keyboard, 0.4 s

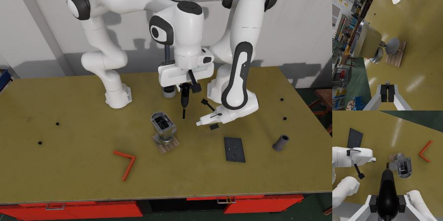R 56 454 532, 0 100 -1, -96 -1 -28, 33. L 139 724 559, -85 52 -2, 41 70 58, 2. Camera 884, -3 74 67, 100 4 0

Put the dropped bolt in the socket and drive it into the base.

R> d11 f1 w4 x10 L> a8 r14 s5 i20 q10 j10 x2
